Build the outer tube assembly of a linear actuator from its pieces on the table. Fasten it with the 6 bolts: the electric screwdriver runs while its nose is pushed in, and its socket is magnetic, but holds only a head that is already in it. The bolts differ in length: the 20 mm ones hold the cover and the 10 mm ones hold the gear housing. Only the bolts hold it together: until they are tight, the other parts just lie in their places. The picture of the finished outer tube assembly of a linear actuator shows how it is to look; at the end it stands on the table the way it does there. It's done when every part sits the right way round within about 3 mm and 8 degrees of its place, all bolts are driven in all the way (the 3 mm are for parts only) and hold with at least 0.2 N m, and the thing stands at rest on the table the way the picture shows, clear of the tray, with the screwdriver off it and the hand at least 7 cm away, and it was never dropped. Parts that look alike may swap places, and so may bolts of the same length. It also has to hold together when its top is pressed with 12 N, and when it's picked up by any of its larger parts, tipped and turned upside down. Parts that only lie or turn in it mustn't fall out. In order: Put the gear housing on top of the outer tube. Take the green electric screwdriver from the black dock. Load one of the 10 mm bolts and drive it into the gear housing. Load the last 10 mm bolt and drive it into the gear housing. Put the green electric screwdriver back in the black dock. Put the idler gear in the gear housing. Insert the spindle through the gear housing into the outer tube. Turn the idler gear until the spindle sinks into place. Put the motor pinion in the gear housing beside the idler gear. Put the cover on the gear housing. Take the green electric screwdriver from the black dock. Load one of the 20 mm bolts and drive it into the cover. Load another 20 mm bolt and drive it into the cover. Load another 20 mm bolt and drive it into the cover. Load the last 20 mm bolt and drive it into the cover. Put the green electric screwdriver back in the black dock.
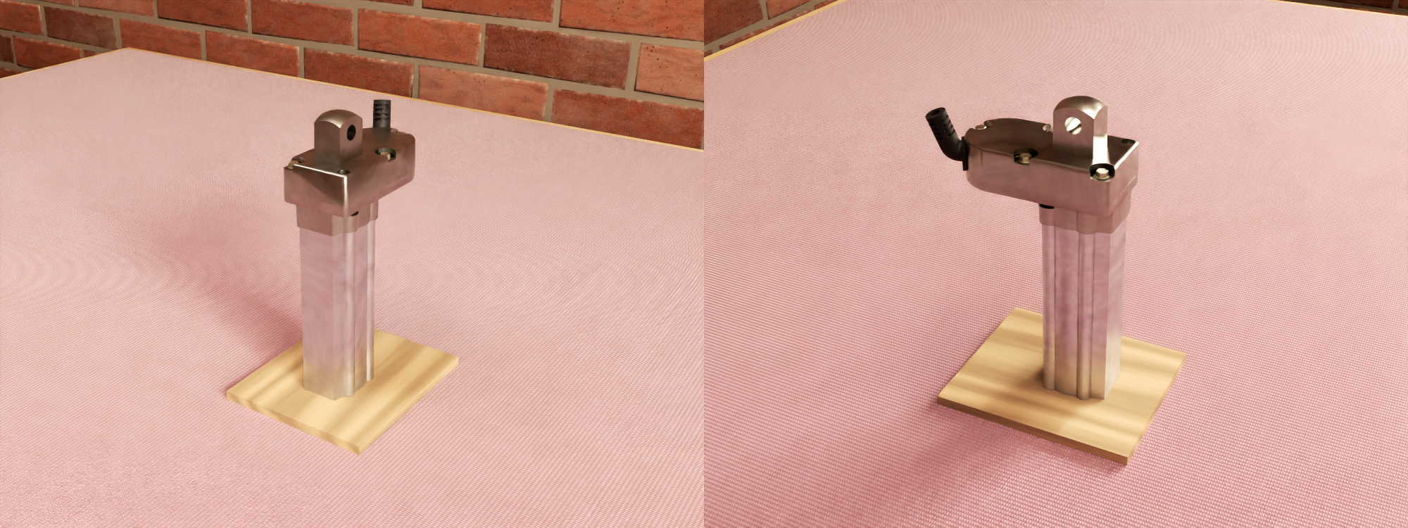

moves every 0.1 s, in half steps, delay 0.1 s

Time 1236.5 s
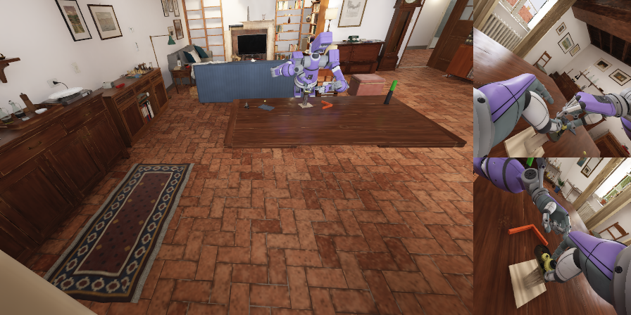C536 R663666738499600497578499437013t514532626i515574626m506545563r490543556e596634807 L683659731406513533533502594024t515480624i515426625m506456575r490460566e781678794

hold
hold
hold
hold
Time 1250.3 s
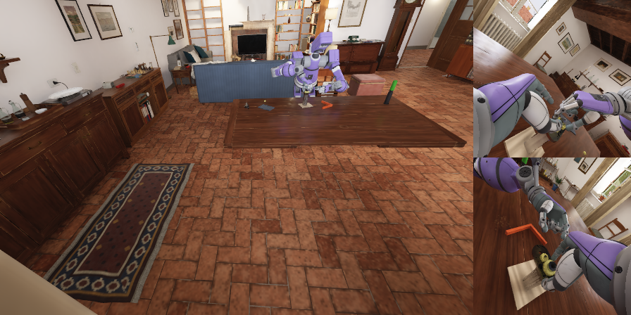C536 R664666737500600500576500435028t515517624i515576625m506543574r490540566e597634806 L683659731406513533533502594024t515480624i515426625m506456575r490460566e781678794

Rt500501500i500499500
Rt500504500i500496500
hold
Rt500505500i500496500
Rt500505500i500496500
Ri500496500
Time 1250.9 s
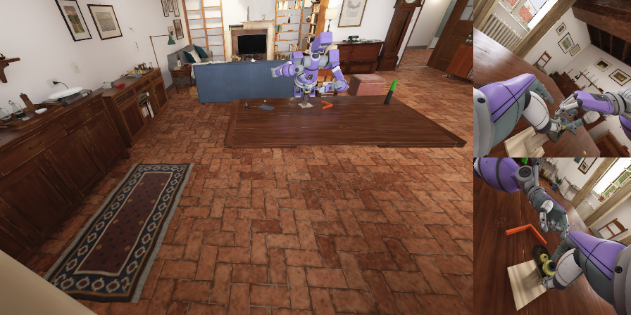C536 R664666737500600500576500435022t515521624i515573625m506543574r490540566e597634806 L683659731406513533533502594024t515480624i515426625m506456575r490460566e781678794

Rt500505500i500499500
Rt500502500i500501500
Rt500504499i500496499m500500499r500500499
Rt501506498i501494499m500500497r500500497
hold
R500502500500504500500i501494499m500500497r500500497
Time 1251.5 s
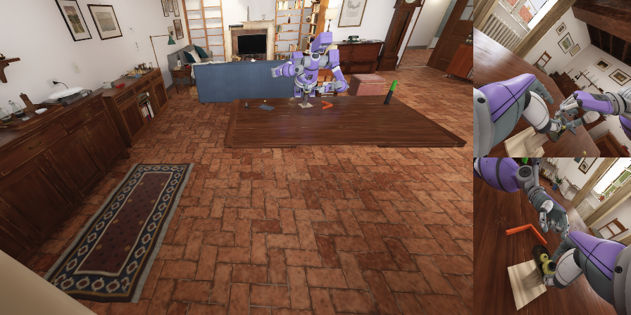C536 R664666737500600500576500435017t515526624i515571625m506543572r490540564e597634805 L683659731406513533533502594024t515480624i515426625m506456575r490460566e781678794

R500502500500508500500m500500497r500500497
R500502500500508500500t500504500m500500497
R500500500500508500500m500500497r500501498
R500502500500508500500r500501498
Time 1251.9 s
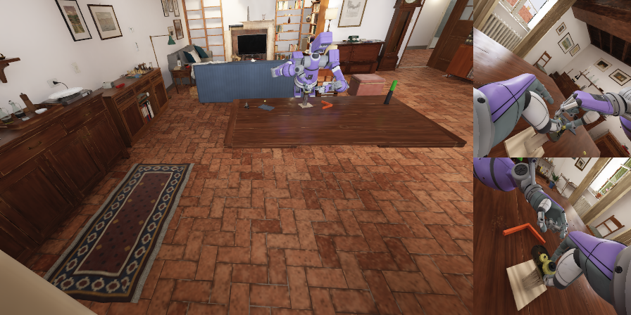C536 R664666737500600500572500431016t515525624i516570625m506543569r490541561e597634806 L683659731406513533533502594024t515480624i515426625m506456575r490460566e781678794

R500502500500508500500t501504499m500501498
R500502500500508500500t502504499i500496499
R501502502499508498500
R501502502499508498500
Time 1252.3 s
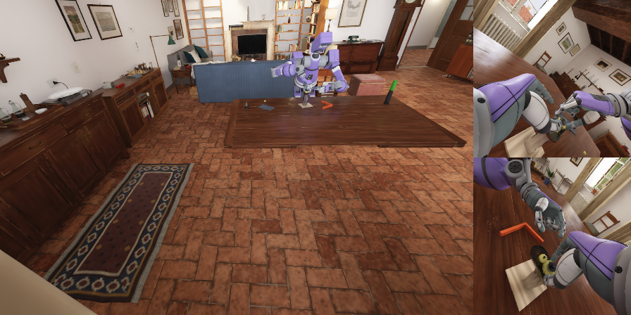C536 R664666737500600500568500427017t514525624i515570625m506544566r490541559e596634806 L683659731406513533533502594024t515480624i515426625m506456575r490460566e781678794

R500502500500508500500i500496500
R500502500500508500500
R500502500500508500500
R500502500500510500500t501505499
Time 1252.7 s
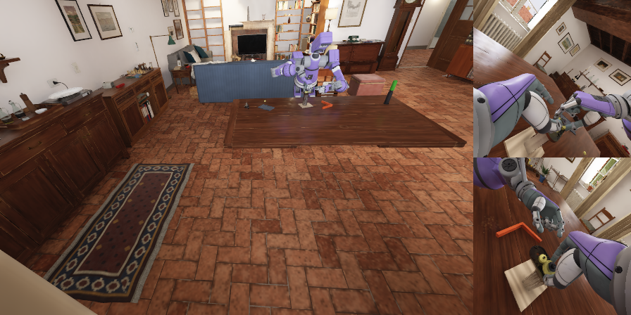C536 R664666737500600499564499423017t515525624i515570625m506544566r490541559e596634806 L683659731406513533533502594024t515480624i515426625m506456575r490460566e781678794

R500502500500510500500
R498502501500508500500
R498502501500508500500
hold
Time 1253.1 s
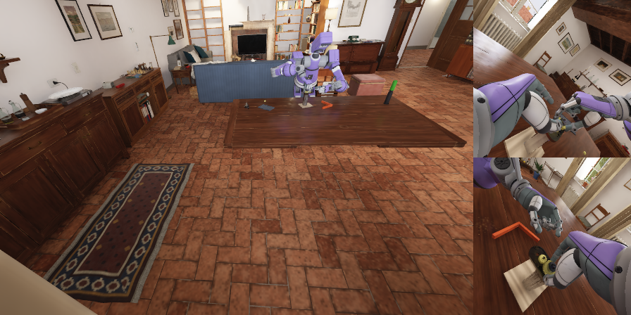C536 R664666737501600499559499419017t515526624i515570625m506544566r490541559e596634807 L683659731406513533533502594024t515480624i515426625m506456575r490460566e781678794

Rt501504499
Rt500501500i500498500
Rt500499500i500501500
Rt500499500
Rt500498500i500502500
Rt500498500i500503500
Rt500495500i500506500
Rt501495500i500506500m500499504r500499503
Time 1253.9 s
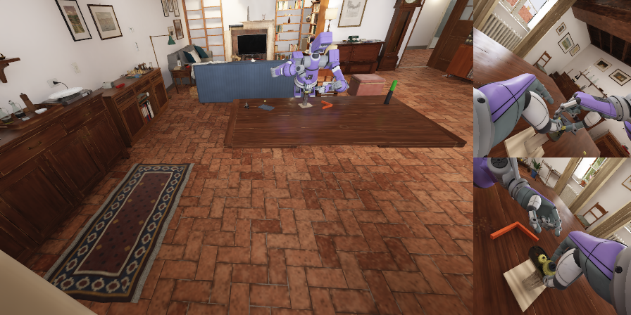C536 R664666737501600499557499418020t514523624i515572625m506544566r490541559e596634807 L683659731406513533533502594024t515480624i515426625m506456575r490460566e781678794

Ri500506500m500499505r500499505
Rt501497500i500502500m500500506r500499505
Rt500498500i500499500m500500504r500500504
Rm500500503
